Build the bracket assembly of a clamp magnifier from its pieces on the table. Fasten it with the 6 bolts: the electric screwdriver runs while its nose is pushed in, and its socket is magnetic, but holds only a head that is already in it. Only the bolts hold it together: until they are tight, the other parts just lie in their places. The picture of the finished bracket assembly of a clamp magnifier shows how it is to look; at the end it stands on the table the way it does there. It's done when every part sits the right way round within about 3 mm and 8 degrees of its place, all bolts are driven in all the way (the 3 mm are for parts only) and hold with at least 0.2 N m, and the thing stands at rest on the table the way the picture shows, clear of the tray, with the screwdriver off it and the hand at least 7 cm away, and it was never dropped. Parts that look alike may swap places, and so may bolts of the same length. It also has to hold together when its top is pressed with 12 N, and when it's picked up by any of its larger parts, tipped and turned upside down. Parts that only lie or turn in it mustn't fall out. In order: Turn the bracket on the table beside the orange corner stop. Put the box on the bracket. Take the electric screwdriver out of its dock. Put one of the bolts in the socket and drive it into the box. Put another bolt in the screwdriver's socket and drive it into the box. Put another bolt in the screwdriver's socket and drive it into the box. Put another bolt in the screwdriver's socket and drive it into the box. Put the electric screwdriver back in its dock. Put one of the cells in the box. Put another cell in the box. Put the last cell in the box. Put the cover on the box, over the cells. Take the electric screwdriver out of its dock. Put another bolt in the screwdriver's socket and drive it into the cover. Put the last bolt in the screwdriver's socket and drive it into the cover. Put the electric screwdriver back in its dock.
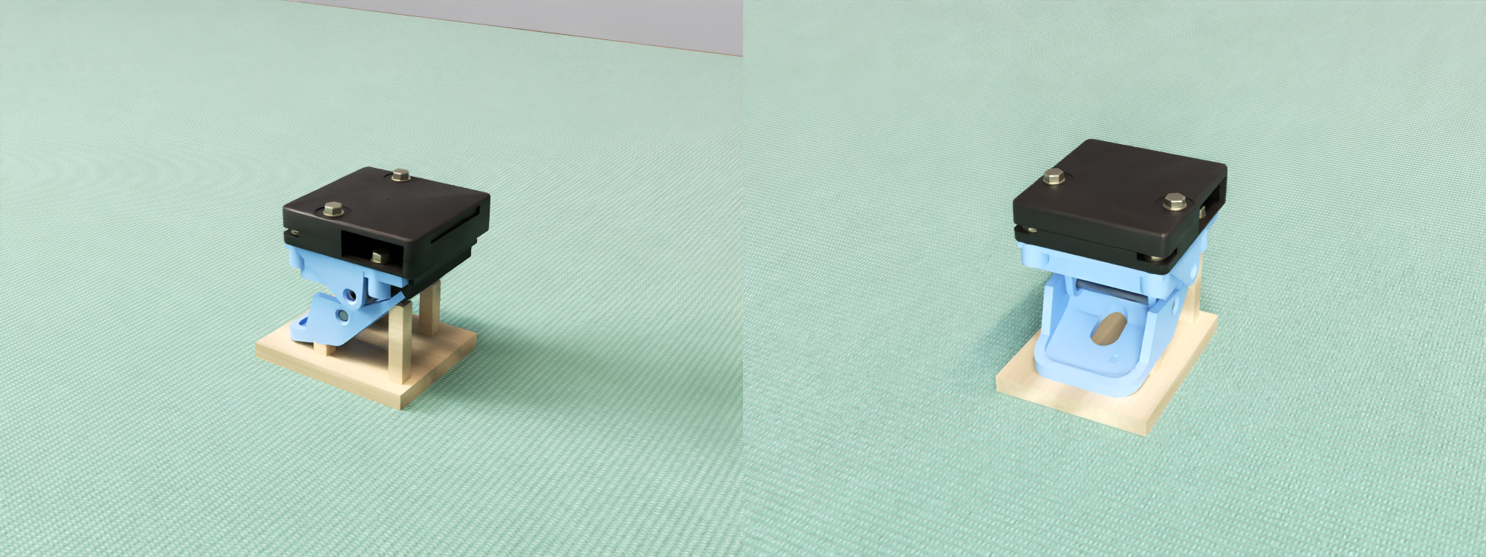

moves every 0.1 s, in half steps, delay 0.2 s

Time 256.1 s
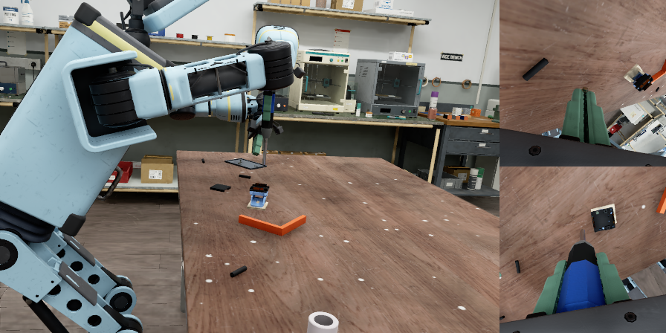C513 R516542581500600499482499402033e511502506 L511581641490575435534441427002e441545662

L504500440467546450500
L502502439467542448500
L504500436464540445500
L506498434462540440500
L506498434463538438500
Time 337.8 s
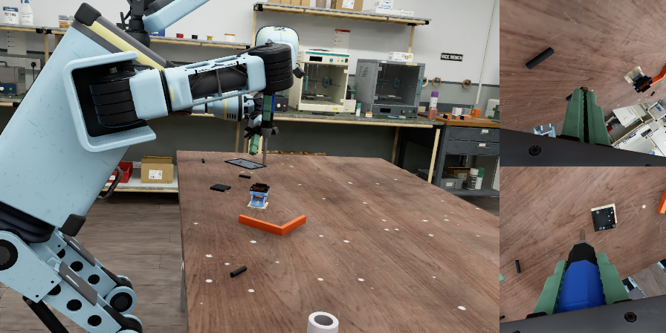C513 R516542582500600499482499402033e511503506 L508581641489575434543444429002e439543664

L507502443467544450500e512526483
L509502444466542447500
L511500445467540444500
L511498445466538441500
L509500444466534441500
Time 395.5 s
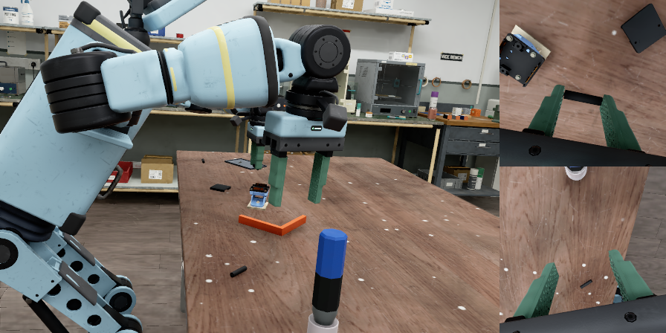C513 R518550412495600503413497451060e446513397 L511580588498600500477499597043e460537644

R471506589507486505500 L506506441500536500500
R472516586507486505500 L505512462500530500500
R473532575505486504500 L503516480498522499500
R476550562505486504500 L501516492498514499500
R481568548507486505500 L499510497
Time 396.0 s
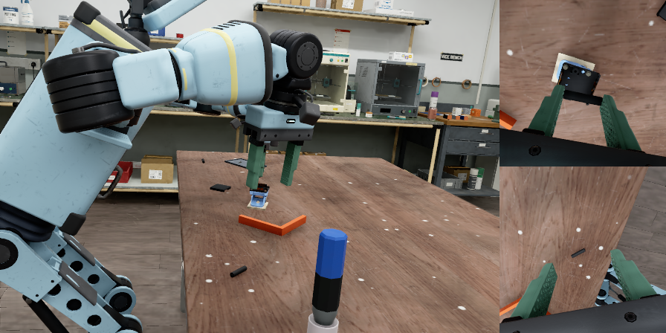C513 R511551433491599506419496441064e448513397 L513581570499600501510500599043e468536631

R484580539508486503500 L499504497500502500500
R485586535506486502500
R486588533506486502500 L500500500
R487588529506486502500e520516503
R489584524506486502500
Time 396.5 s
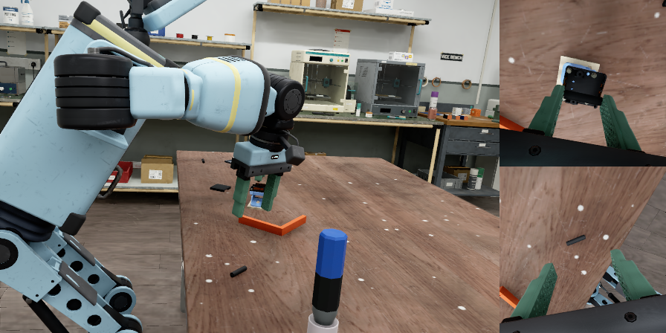C513 R504571449487599509429497430064e450513397 L513584568499600500519500598043e468537630

R493578519506486502500
R493564513504490501500
R497544508502492501500
R501526503502494501500
R501514503
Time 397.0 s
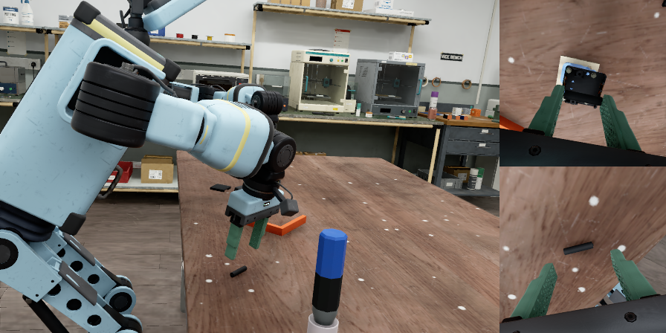C513 R502593455483598512438499421064e456517398 L513584569499600500519500598043e468537630

hold
hold
R501500498
hold
hold
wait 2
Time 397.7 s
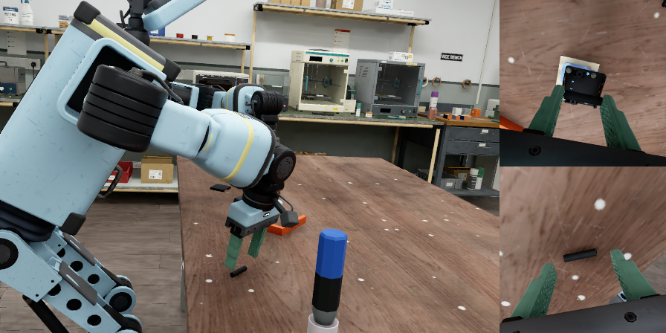C513 R502597456482598512441499420064e458518399 L513584569499600500519500598043e468537630

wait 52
L500502500
L500504500
L501510498501500498500
L501518498
L501518498
L502514501
L502510501
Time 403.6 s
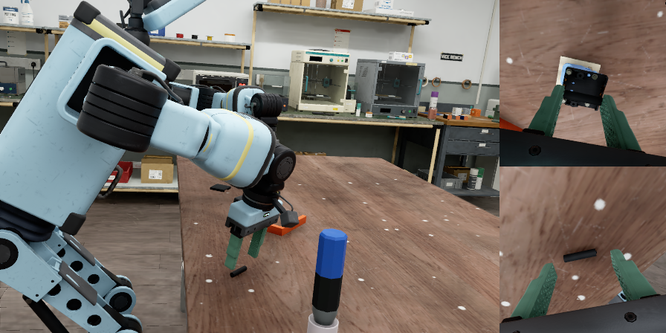C513 R502597456482598512441499420064e458518399 L513586568499600500519500598043e468538630

L501506498
hold
L500500500
hold
hold
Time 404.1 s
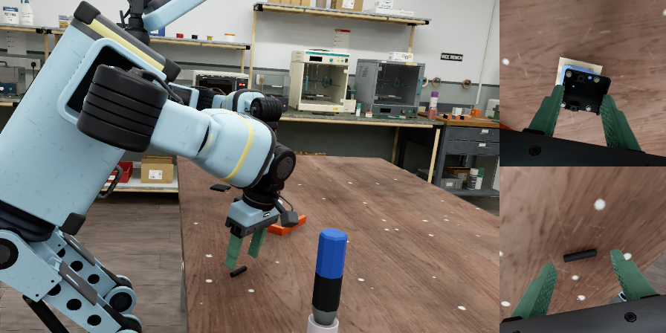C513 R502597456482598512441499420064e458518399 L514588568500600500519500598043e468539630

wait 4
L500504500
L500506500
L500506500
L500504500
L500504500
hold
L500500500
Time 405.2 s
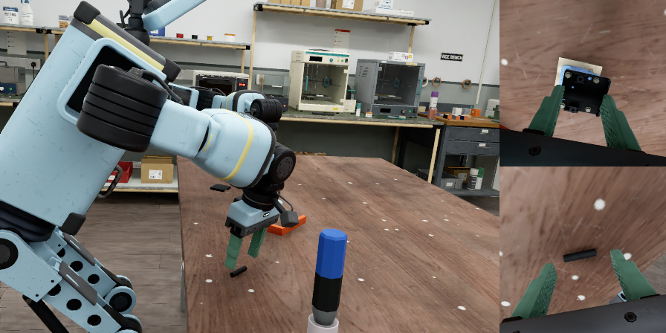C513 R502597456482598512441499420064e458518399 L514589568500600500519500598043e468540630

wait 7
L500500500500500500514
L500500500500500500503
hold
hold
L500500500502500501492
hold
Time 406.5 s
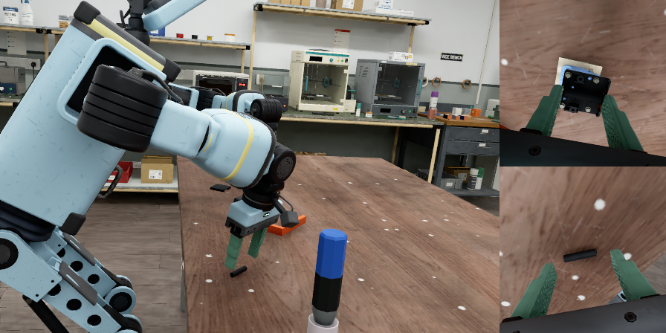C513 R502597456482598512441499420064e458518399 L514589568500600500519500598046e468540630

L500500500500500500500
hold
hold
hold
L500500500500500500508
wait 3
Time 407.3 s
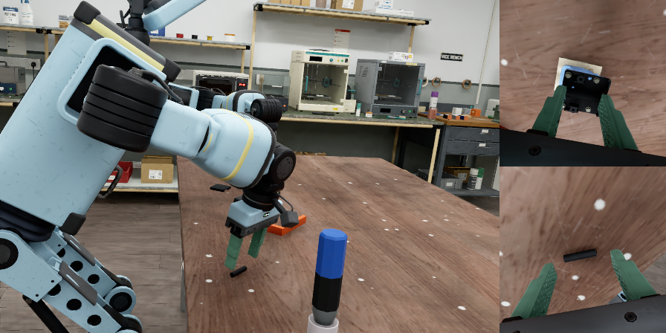C513 R502597456482598512441499420064e458518399 L514589568499600501519499598045e468540629

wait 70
R500502500
R499504502500500500495
R498510506
R497520508500500500488
R497524508
R498522506
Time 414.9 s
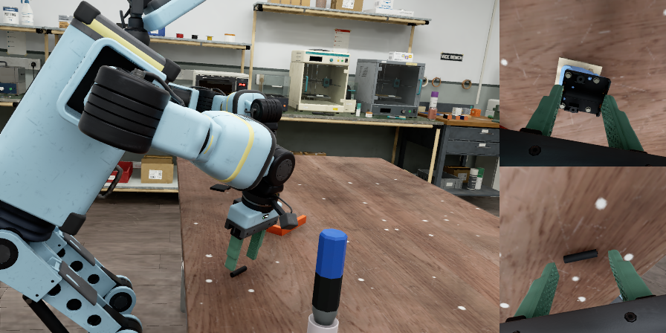C513 R501598456482598512441499420053e458518399 L514589568499600501519499598046e468540629

R497516501
R500508500
R500502500
R499500502500500500503
R500500500500500500477
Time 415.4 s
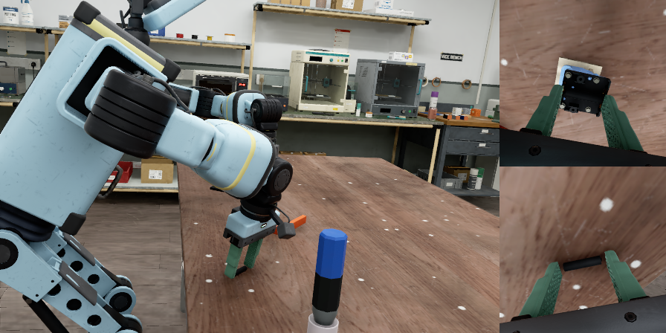C513 R501603457482598512441499420052e460520399 L514589568499600501519499598046e468540629

R500500500
hold
hold
hold
hold
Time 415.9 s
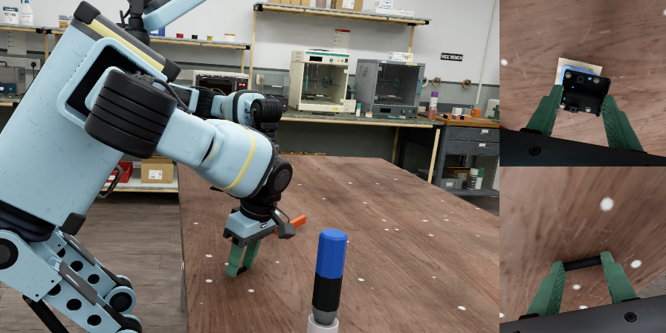C513 R501603457482598512441499420042e460520399 L514589568499600501519499598046e468540630

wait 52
R500498500
R502494501 L500494500500500500504
R504484501500502500500 L499486502500498500500
R504472506498508499500 L497476509500494500500
R505456517496516501500 L490470522500484500500
R506444530495526502500 L484472539500472500500
R509438546492540504500 L477482558500458500500
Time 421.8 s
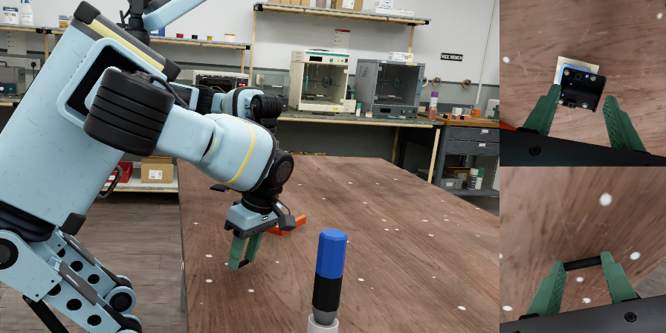C513 R502598458483598512437499422042e460519399 L513585570499600501516499599050e468538630

R511442559490550503500 L472488573500446500504
R509452571489554502500 L466494584500438500500
R507464581489558502500 L462496588500434500500
R509480588490558503500 L460500588499434502500
R510492593490558503500e588536557 L460500588499434502500
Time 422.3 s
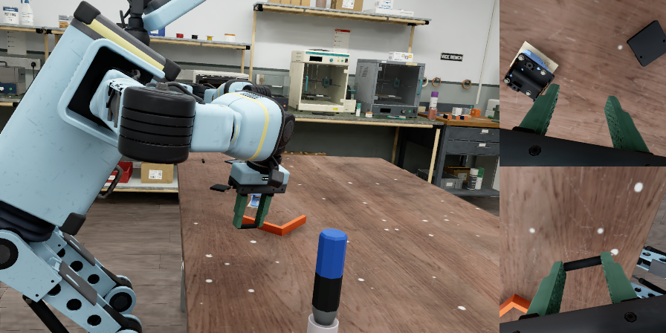C513 R504583474486598510411491456042e468523402 L505581588500600501468499595054e459538645

R513498596491560501500 L462500590500434500500
R513500596491560501500 L463500593500434500505
R509500594491560501500 L464502591499434502500
R508500596492560499500 L464502591499434502500
R510498599492562499500e568518594 L463500593500434500500
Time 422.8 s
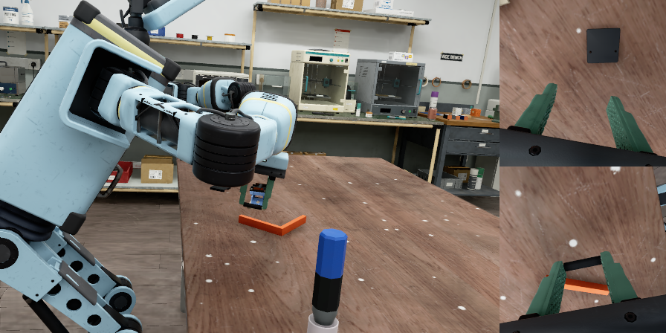C513 R507581497488599508401488506042e492533419 L496581611500600500422500562059e441539663

R509498601492564499500 L461498592502432501500
R508498603492562499500 L460500596502430501500
R509500601494560500500 L460500596500430500504
R510502597494560498500 L460500594500432500500
R510502597494560498500 L459500592500432500500
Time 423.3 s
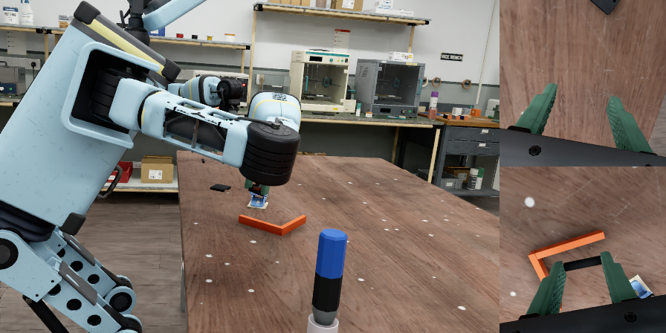C513 R510580527493600504425492565042e510539446 L484581640500600500400500494059e419537675

R511500600497560497500 L460500590500434500500
R513498600497560497500 L462500590500434500500
R512498593497558497500 L464500591500434500500
R509500582497556497500e500490583 L464504591500434500504
R508508562497554497500 L462510588500434500500
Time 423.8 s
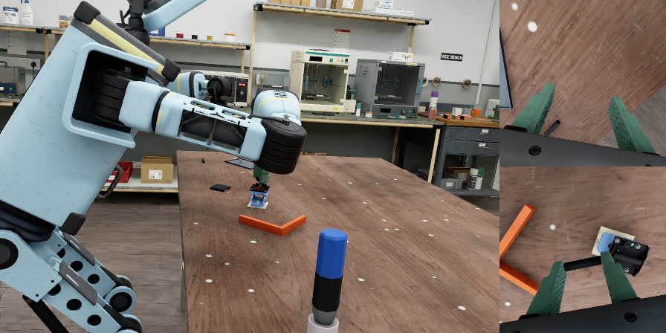C513 R513580555497600502472497596042e516540475 L473581665500600499424499435063e399534680

R508512543497548497500 L464518585500436500500
R507516524499536497500 L466530579502434501500
R505514510501524498500 L472540568502436501500
R503508503500512500500 L480546550500440500500
R500504500500504500500 L485544535500448500500
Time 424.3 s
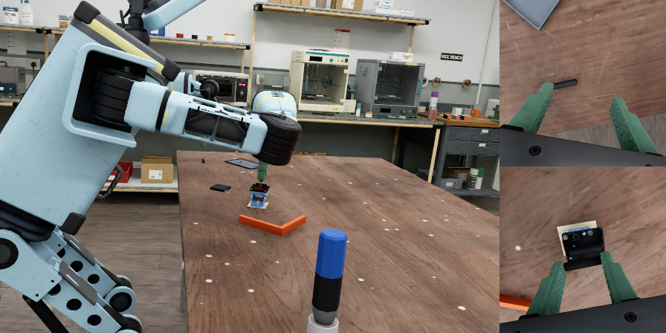C513 R515583568500600500515500599042e515540491 L463586688500600499478499402067e387531680

L491536518500462500503
L498524506502476501500
L501512498502488501497
L501504498500496500500
hold
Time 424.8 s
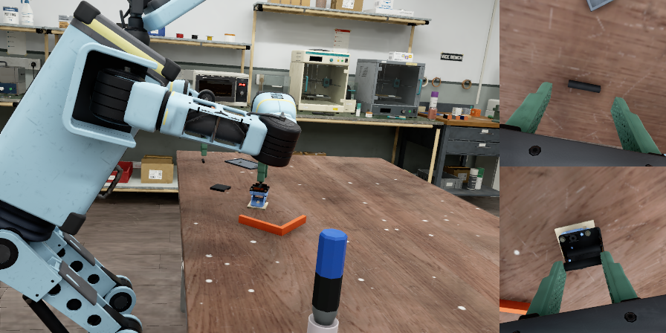C513 R515584568500600500518500598042e515541491 L460596694500600499516499401069e385532680

hold
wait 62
R502502501
R504504501
R506512500
R509518499
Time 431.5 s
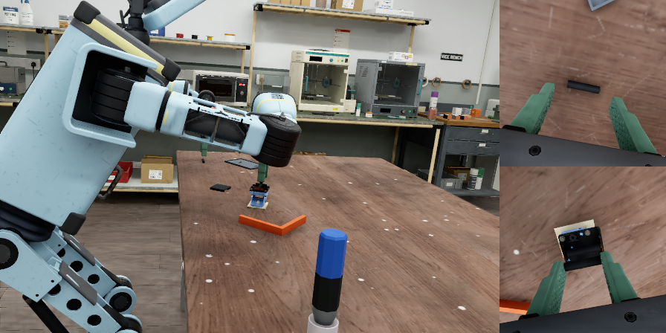C513 R515584568500600500518500598042e515541491 L460596694500600499517499401065e385532680

R506516500
R502508501
hold
R500500500
hold
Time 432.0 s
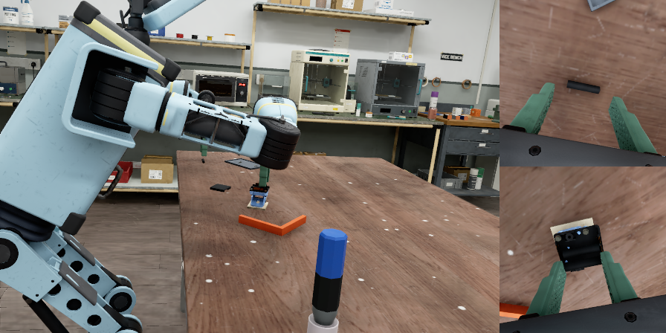C513 R517588568500600501518499598042e515542491 L460596694500600499517499401065e385532680

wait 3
R500502500
R500506500
R498508499
R498508499
R500506500
hold
hold
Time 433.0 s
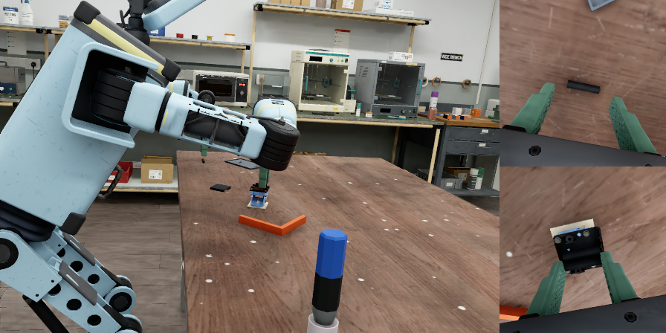C513 R516589568500600500518500598042e515543491 L460596694500600499517499401065e385532680

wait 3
R500502500500500500514
R500502500500500500504
hold
hold
R500502500500500500492
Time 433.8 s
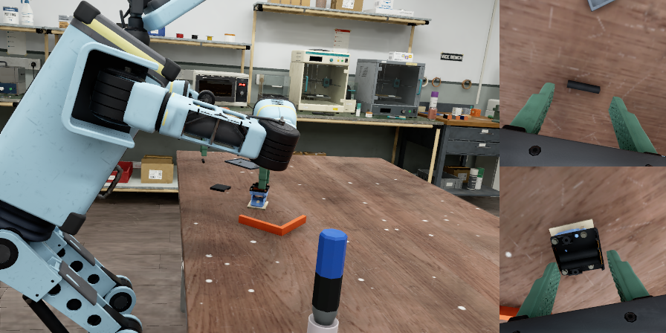C513 R516589568500600500518500598050e515543491 L460596694500600499517499401065e385532680

hold
hold
hold
R500502500500500500508
hold
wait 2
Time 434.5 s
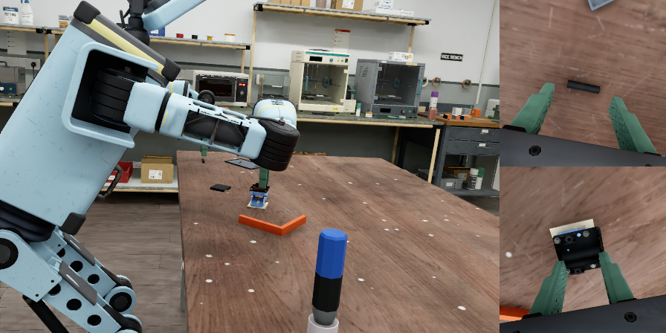C513 R516589568500600500518500598045e515543491 L460596694500600499517499401065e385532680

hold
hold
hold
hold
hold
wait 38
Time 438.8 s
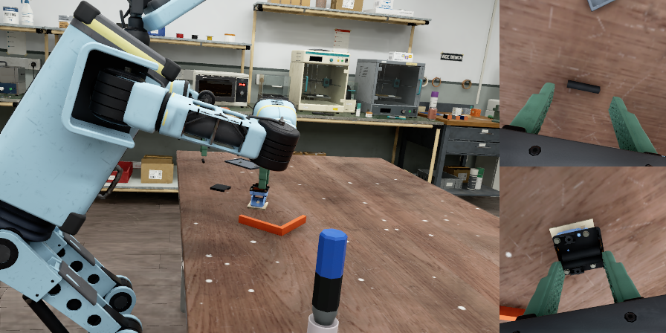C513 R516589568500600500518500598046e515543491 L460596694500600499517499401065e385532680

hold
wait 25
L502504501
L502510501500500500495
L503518499
L503524499503498499489e504498501
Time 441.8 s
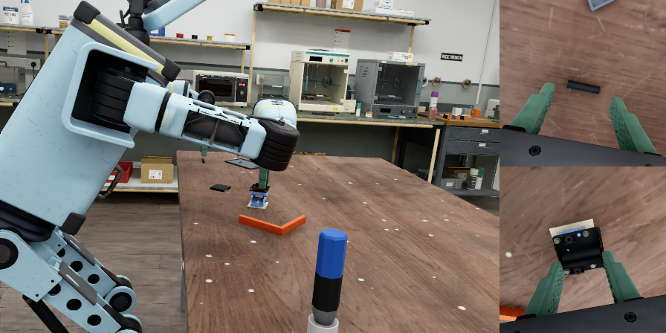C513 R516589568500600500518500598046e515543491 L460596694500600499517499401065e385532680

L501524498
L500518500500500500500
L500512500
L500506500
hold
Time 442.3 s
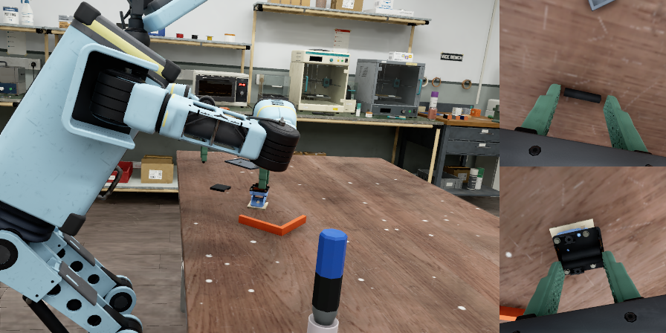C513 R516589568500600500518500598046e515544491 L461602694500600500517500402052e386533680

hold
L500500500500500500477
hold
hold
hold
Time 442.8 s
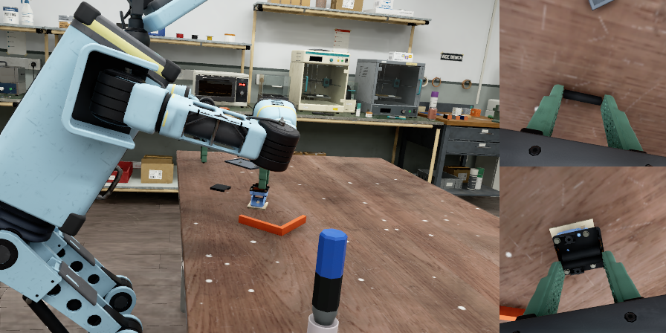C513 R516589568500600500518500598046e515543491 L461603694500600500517500401042e386533680

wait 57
R500500500
R501496498500500500505 L501498498
R501486498 L503488497500502500500
R501474498 L505474493500506500500
R499456496500504500500 L506458483500516500500
R501438490500506500500e510450491 L510446472500528500500
R503424480500508500500e513424481 L517438459500542500500
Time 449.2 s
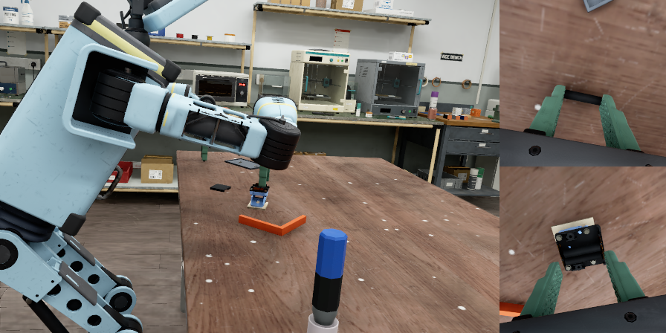C513 R516586568500600500518500598051e515542491 L461600693500600500515500401042e386533680

R502416471500510500500e511424474 L523436447500554500500
R501414468500512500500e508426471 L527446435499562502500
R501410466499512502500e504416470 L530460426499564502500
R502410465499512502500e499420468 L536476417499566502500
R501416460500514500500e494426462 L535490413499566502500
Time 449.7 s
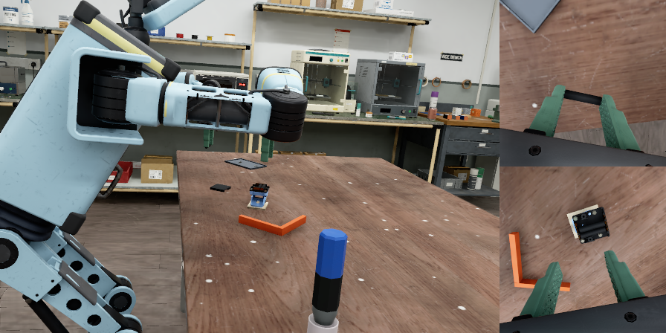C513 R517566562501600501527499596051e518524486 L466584681500600500472500404042e389530681

R503430448500514500500e492436451 L538496412500566500500
R504452436499512502500 L536502411500564500500e558522493
R508468422500512500500e491484429 L538500410498564499500
R509488410497514501504e484484414 L538504405497566501500
R508488405500514500500 L542494407500566500500
